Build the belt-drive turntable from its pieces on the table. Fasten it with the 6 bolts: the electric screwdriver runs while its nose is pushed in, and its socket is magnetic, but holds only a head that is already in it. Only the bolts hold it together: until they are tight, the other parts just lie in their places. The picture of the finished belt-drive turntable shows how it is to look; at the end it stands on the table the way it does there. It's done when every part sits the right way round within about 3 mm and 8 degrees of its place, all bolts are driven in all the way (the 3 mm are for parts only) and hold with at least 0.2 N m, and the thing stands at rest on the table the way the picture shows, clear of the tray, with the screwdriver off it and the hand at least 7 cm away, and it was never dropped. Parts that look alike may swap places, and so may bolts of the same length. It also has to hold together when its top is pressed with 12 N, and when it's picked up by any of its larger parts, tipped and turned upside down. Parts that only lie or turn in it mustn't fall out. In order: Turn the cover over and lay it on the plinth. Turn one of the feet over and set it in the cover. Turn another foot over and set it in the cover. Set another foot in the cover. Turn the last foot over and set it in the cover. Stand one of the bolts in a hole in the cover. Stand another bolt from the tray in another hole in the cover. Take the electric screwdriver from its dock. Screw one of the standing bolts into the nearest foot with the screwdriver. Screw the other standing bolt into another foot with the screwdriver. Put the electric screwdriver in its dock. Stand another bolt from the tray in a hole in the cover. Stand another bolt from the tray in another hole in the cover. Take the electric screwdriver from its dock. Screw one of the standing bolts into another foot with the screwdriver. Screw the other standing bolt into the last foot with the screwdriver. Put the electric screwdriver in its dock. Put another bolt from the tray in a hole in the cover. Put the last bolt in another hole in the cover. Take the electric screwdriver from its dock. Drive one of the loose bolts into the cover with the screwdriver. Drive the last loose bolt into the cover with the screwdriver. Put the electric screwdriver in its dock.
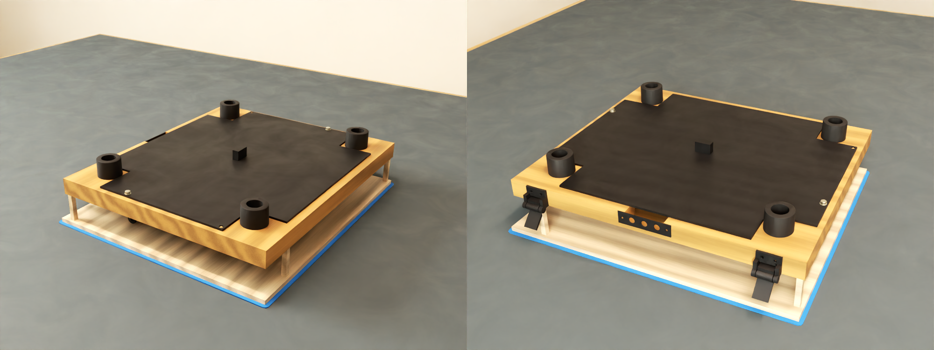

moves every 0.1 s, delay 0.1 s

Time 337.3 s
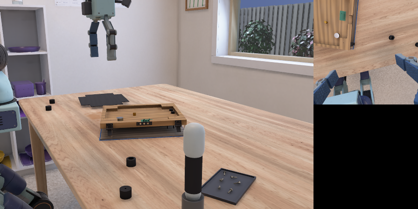C513 R460518485500600499551499414138e375428492

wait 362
B496498500
B485492500
B471485500
B459479500
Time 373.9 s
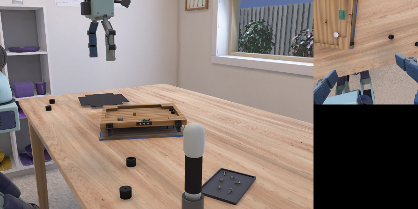C513 R458518483500600498551499414138e373428490

B453476500
B454477500
B460480500
B470485500
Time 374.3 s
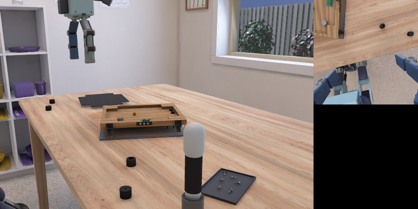C513 R446518464500600499551499414138e361428472

B485492500
hold
hold
hold
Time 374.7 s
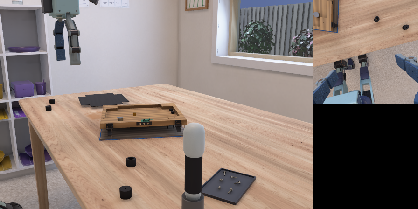C513 R441518456500600499551499414138e356428464

hold
hold
hold
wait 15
R500501503500499500460
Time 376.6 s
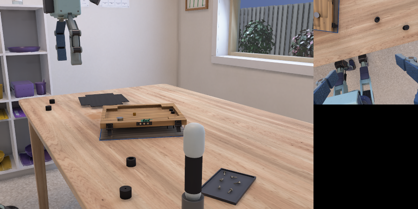C513 R442518457500600499551499414138e357428464

R501502512500498499460
R503504522501496498460
R505506531501494497460
R507508539501493496460
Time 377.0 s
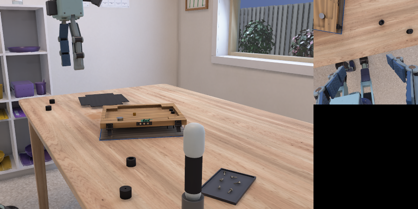C513 R442519464502600499555499416098e356428465

R508510548501491495469
R508512552501490495500
R507514555501490495500
R507515554501490495500
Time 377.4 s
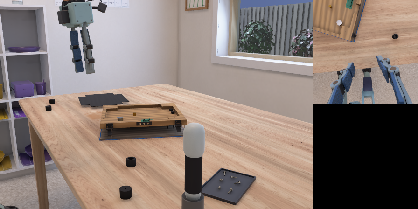C513 R446524485509600501565495425060e357428467

R508515552501490494500
R509514551501490494500
R508513551501490494500
R506513553501490494500
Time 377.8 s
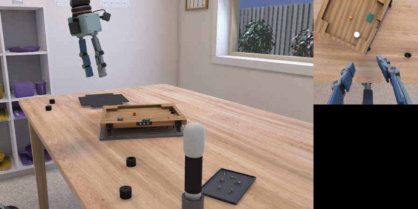C513 R449530508516599503576489435060e363429471

R503513551501490494500
R500514550500490494500
R499514550500490494500
R497514552500490494500
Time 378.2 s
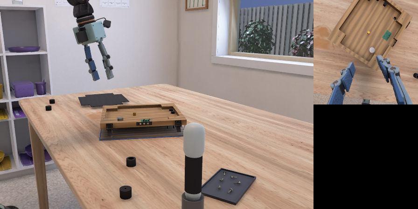C513 R450537531524597506583483448060e369431478

R495514551500490493500
R492514551499489493500
R490515550499490494500
R488515551499490494500
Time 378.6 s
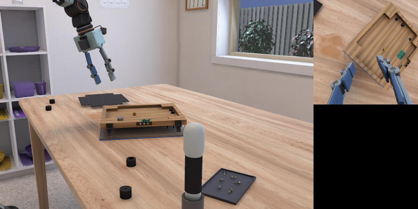C513 R447543553532594509589474462060e374434487

R487515550499490493500
R484513549499490493500
R481512550498490493500
R479511550498490493500
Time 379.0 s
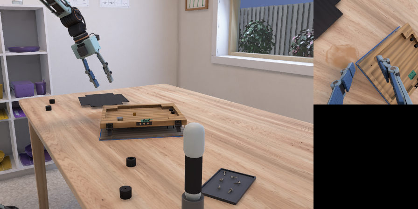C513 R441549575539591512590465476060e376439500

R477512549498490493500
R475513548498490493500
R472514546497491493500
R470515544497491493500
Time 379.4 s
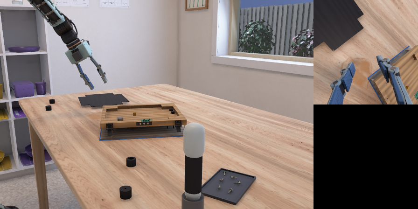C513 R430555597546588514589455491060e373446515

R471515544498491493500
R472516543498491493500
R472516541497491494500
R471516540497492494500
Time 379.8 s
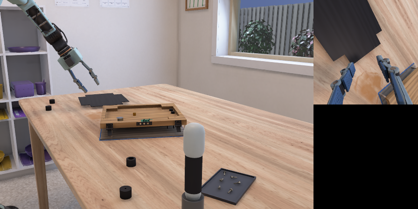C513 R417562616553583516584446505060e366456529

R471515540497492493500
R472514540497492493500
R475512536497493494500
R478511532498494495500
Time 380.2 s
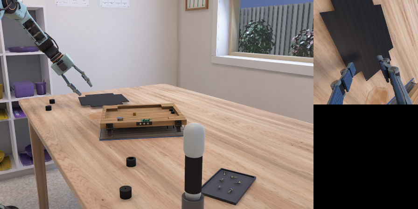C513 R405568633559579518577439517060e359470541

R482511526498495496500
R488511519499496497500
R494512511
R498510505500499499500
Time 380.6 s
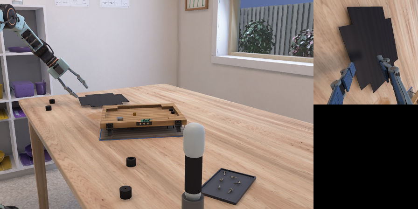C513 R398573643562576519572435524060e354483548

R499506502
hold
hold
hold
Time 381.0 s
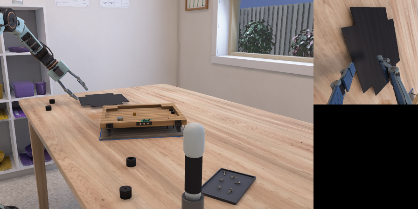C513 R398575644562576519572435524060e353486550

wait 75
R500501500
R500502500
R501504500
R501505500
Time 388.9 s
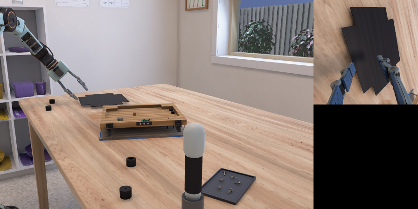C513 R398576644562576519572435524060e353486550

R501505501
R500504501
R500505500
R499505500
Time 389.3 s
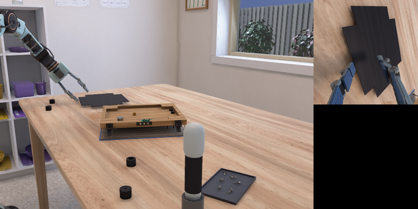C513 R398578644562576519572435524060e353488550

R499504500
hold
R500502500
hold
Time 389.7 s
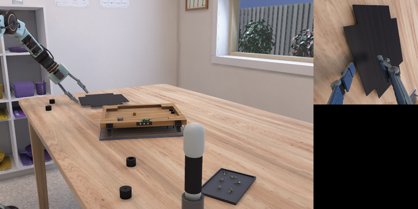C513 R398579644562576519572435524060e353489551

R501502500
hold
R500502500
R499502500
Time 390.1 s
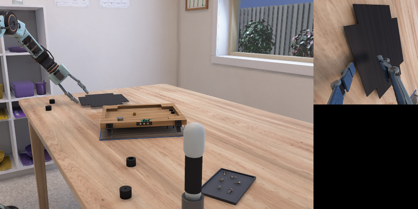C513 R398580644562576519572435524060e353489551

R499502500
hold
hold
hold
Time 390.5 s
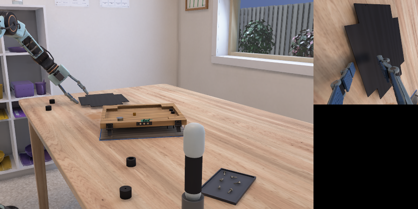C513 R398581644562576519572435524060e353489551

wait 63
R502499500501499497500
R503498500502499494500
R502498499503500493500
R500499499503500492500
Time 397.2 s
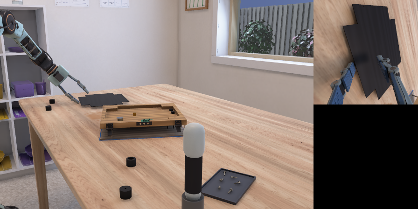C513 R399580644566572521568431524060e351489551

R499498499503500491500
R498498499503500491500
R499498500503500491500
R499499500503500491500
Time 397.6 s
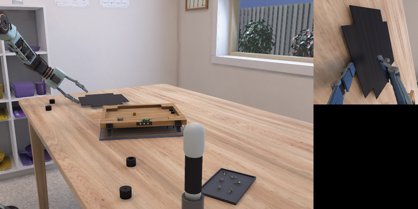C513 R398580644574562525559422520060e344490551

R499499500503500491500
R498499500503500490500
R499499500503500490500
R499500499503500491500
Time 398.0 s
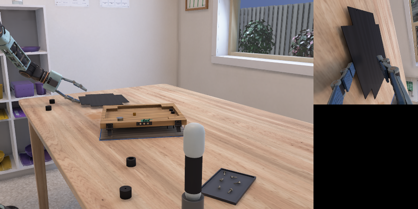C513 R398579644582550528547413516060e337494552

R500499499503500491500
R501499500503501491500
R502500501502501492500
R503500501502500493500
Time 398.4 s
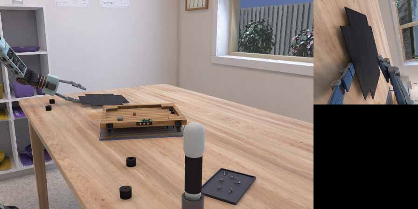C513 R398579644588537529535407512060e332500552

R503499501502499494500
R503500501502500495500
R504500501501500496500
R503501501501500497500
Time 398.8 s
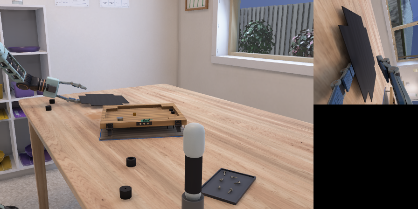C513 R399579644591529530527404510060e330505553

R503500501501500497500
R503501501
R503501501
hold
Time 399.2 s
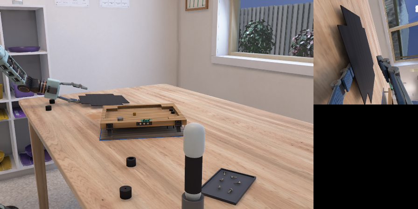C513 R401579645592526530524403509060e330508553

R500500500
hold
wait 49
R500500500500500500460
R501499501500500500460
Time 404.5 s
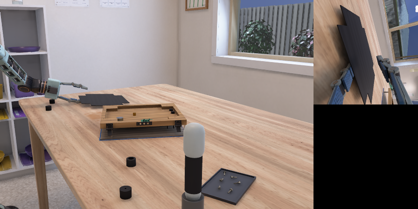C513 R401579645592526530524403509060e330508553

R502497501500500500460
R503495501500500500460
R504494501500500500470
R504495501
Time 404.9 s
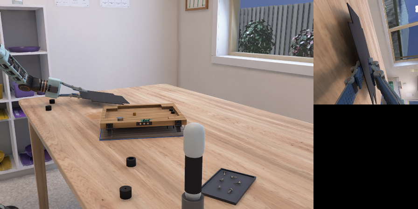C513 R402578645592526530524403509008e330507553

R503496501
R502498501
R501498500
hold
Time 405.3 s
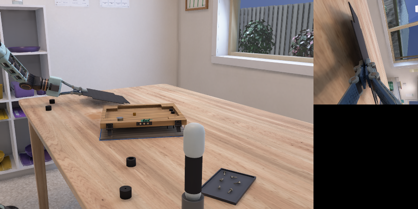C513 R403576646592526530524403509001e331506553

hold
R500499500
R500498500
R500496500
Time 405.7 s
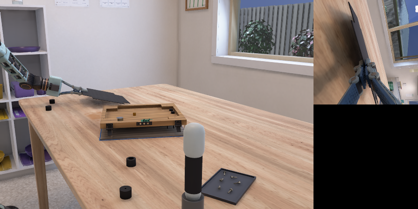C513 R403576645592526530524403509001e331506553

R500495500
R500494500501500498500
R500492500501500497500
R500492500501500496500
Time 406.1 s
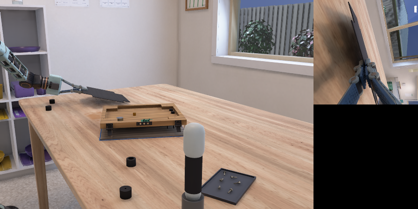C513 R403574646592524530523403508001e331505553

R500492500501500496500
R500494500501500497500
R500496500
hold
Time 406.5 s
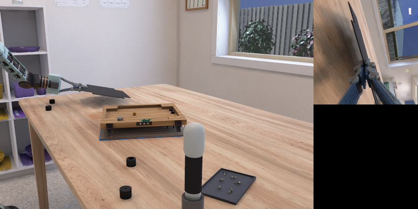C513 R403571646593520530519402507001e329505553

R499499500
hold
hold
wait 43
R501497500
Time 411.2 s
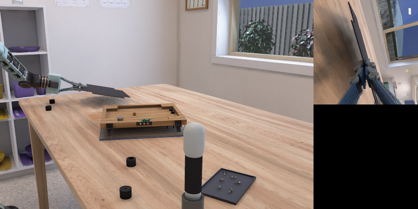C513 R403571646593520531519402507001e329505553

R501491499499500499500e504490499
R502483498497500499500
R504474496496499499500
R505466494495499499500
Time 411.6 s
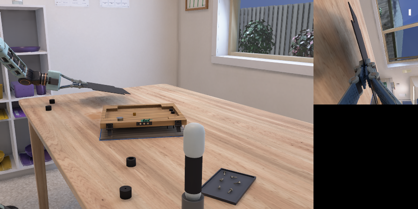C513 R404565645593520530518402510001e330501552

R504458492494500499500
R505454489491500498500
R510455486488498497500
R515459483486498496500
